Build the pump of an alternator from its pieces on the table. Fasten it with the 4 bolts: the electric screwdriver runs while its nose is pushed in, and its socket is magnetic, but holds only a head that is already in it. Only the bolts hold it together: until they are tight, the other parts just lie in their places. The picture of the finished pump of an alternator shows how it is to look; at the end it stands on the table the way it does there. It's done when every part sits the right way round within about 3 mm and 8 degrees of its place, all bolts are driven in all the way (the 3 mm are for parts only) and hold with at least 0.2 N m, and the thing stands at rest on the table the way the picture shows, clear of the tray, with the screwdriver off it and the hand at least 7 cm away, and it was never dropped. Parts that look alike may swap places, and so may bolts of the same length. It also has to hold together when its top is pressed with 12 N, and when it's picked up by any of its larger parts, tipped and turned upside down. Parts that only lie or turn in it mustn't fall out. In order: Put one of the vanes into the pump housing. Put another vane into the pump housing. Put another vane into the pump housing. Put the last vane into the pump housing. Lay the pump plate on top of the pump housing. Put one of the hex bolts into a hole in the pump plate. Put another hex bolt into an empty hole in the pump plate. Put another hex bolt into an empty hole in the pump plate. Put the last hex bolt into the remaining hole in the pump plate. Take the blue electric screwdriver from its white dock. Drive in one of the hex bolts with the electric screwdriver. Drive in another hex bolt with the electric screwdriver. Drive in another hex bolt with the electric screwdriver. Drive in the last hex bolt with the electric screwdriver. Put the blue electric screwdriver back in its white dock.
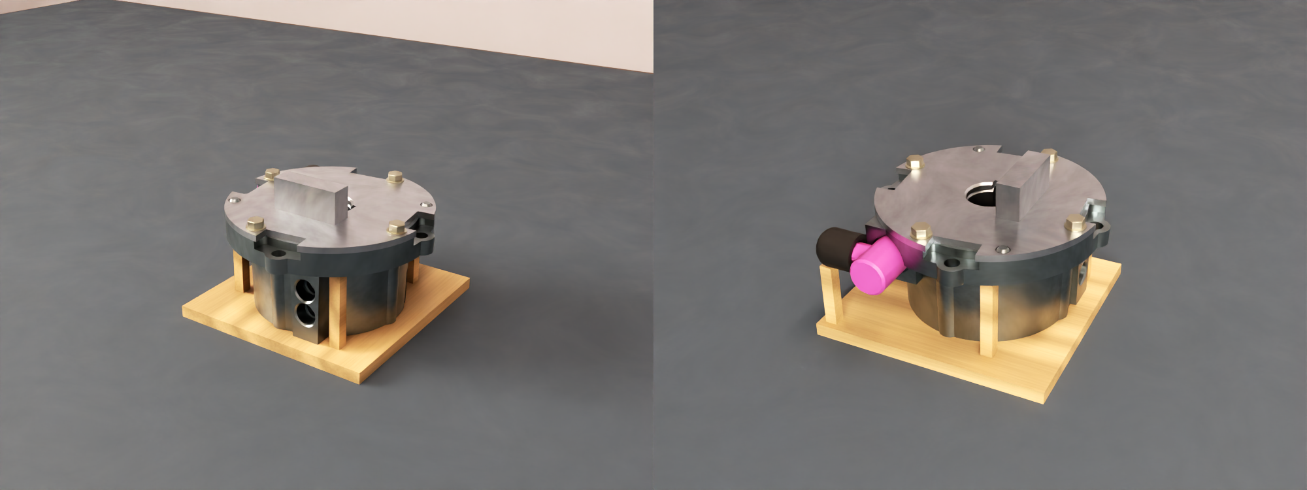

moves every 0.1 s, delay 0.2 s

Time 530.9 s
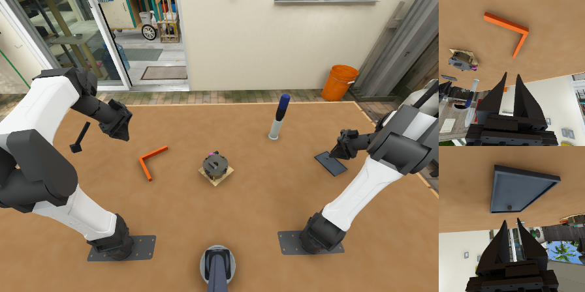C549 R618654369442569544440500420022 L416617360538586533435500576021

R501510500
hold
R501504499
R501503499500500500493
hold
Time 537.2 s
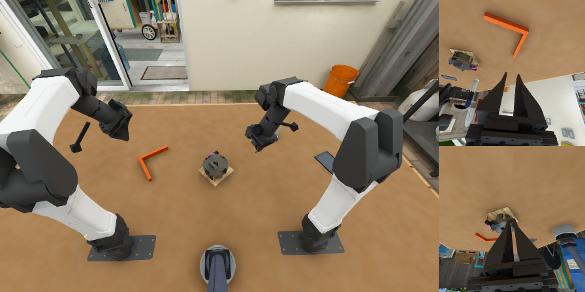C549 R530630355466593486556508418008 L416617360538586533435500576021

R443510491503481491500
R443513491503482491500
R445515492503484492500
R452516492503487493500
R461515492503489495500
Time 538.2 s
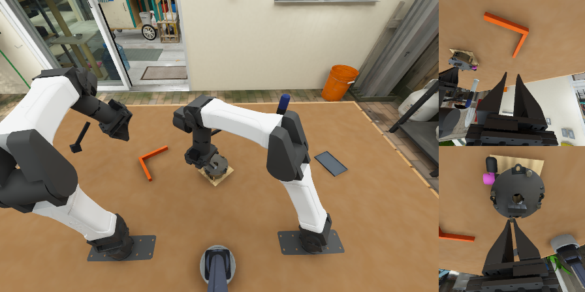C549 R486640348492599485588500452008 L416617360538586533435500576021

hold
hold
R500501500
hold
hold
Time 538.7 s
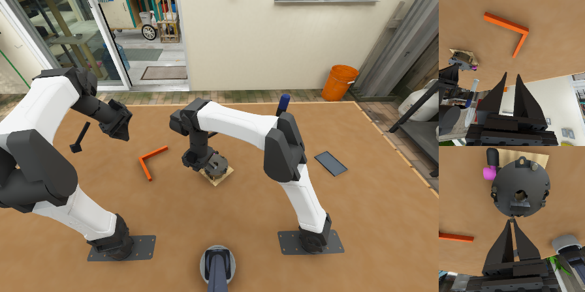C549 R486641347492599485588500452008 L416617360538586533435500576021

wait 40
R501502501500499500500
R503505502499498499500
R502507502498497498500
R501507501498497497500
R501506501498498498500
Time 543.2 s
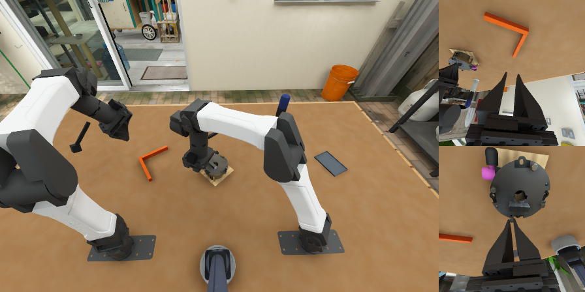C549 R486642347493599484588499453008 L416617360538586533435500576021

R502505502
R502504504500499499500
R503503505501500498500
R502502504503500496500
R501502504507500495500
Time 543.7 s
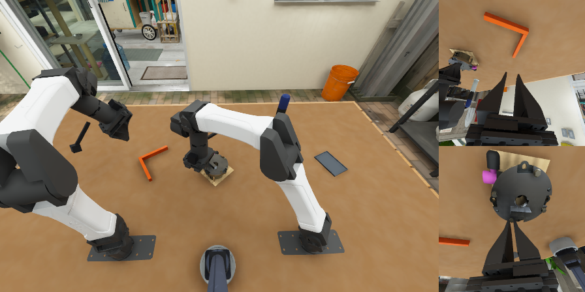C549 R486644348496598482589496455008 L416617360538586533435500576021

R501502503512500492500
R501502503515501489500
R501503502517501487500
R500502502518500488500
R500503501518500488500
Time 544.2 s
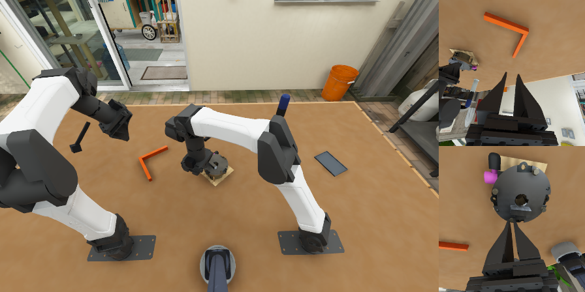C549 R486644348505600496589493454008 L416617360538586533435500576021

R500503501518500489500
R500503501518500489500
R499503500517500490500
R500503500516500491500
R500502499514500492500
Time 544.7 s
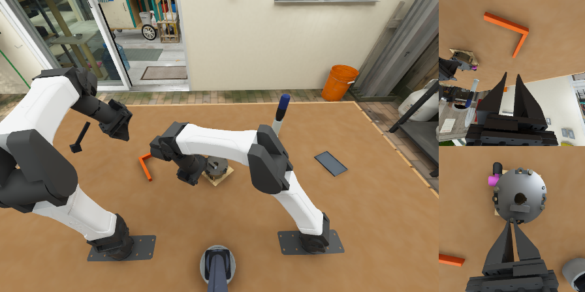C549 R485644347522595523587491452008 L416617360538586533435500576021

R500501499511500494500
R500501499507501496500
R500500500504500497500
R501500500
hold
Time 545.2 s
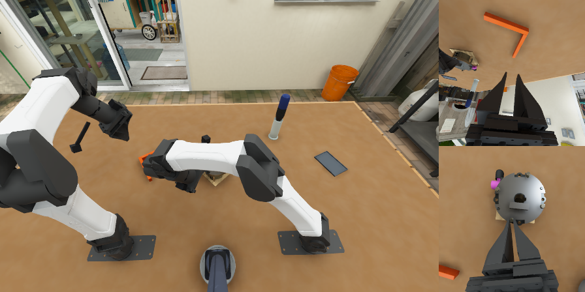C549 R485645346530587539586492450008 L416617360538586533435500576021

hold
hold
R501500501
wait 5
R501500500
R501500500501501500504
R501499500
R501497500501501500503
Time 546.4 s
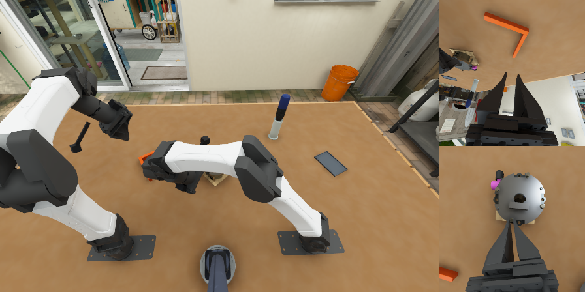C549 R485645346531586540586492450012 L416617360538586533435500576021

R501494501
R500491501501500501500
R500487502
R501486502501500502500
R501487502
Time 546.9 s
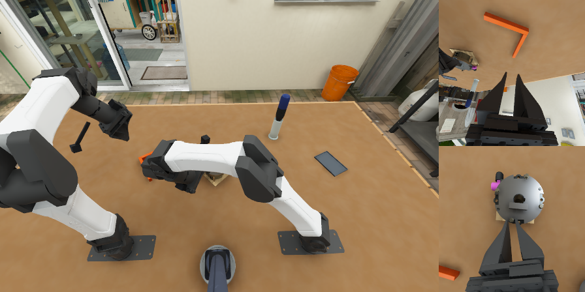C549 R485643346531587540586493450015 L416617360538586533435500576021

R502490501
R501493501
hold
hold
hold
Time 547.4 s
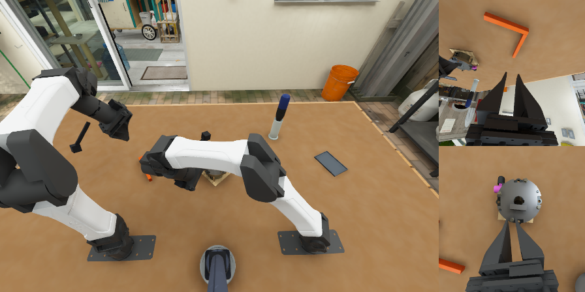C549 R485639346529587540586494450015 L416617360538586533435500576021

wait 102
R501498500500500501500
R501496501500501502504
R504492502501504505500
R509489504501508508507
R518487507502514511500
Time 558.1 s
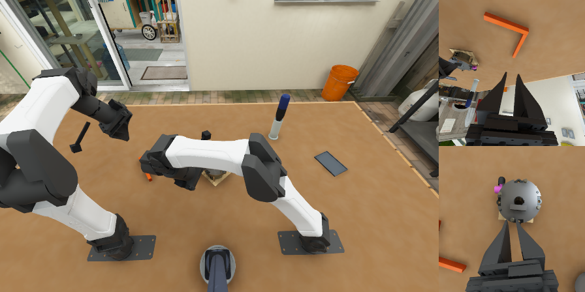C549 R485638347528587540586495449019 L416617360538586533435500576021

R526487510502520514508
R531488512502525517500
R534490514502528518508
R535493516502529519500
R536494517503530519507
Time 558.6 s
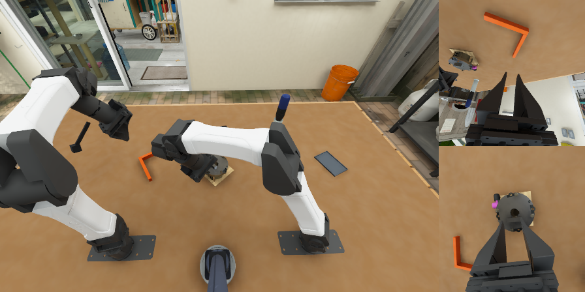C549 R496632351520591536568514428041 L416617360538586533435500576021

R536495516503530519500
R536494516503531519507
R536493515504531519500
R534493516504530519507
R533493516504530519500
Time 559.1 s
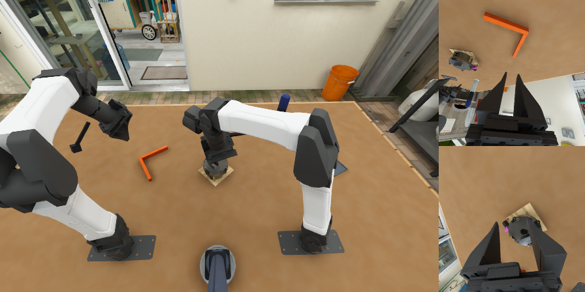C549 R514629360508594534519532407056 L416617360538586533435500576021

R533492517505531519507
R534492516505531519500
R535492516506531519504
R535493516506530519500
R535492517506530519500
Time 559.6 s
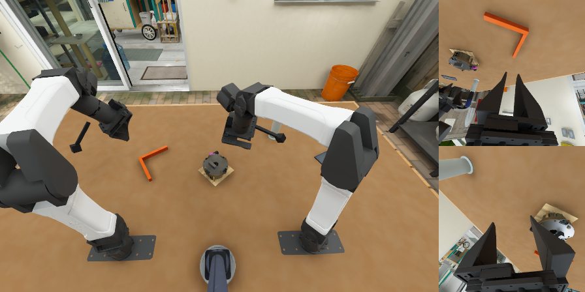C549 R530625367497591541463537415073 L416617360538586533435500576021

R536492518507530519500
R537492519507530519500
R537493519507529518500
R538492519508529518500
R537492519508528518500
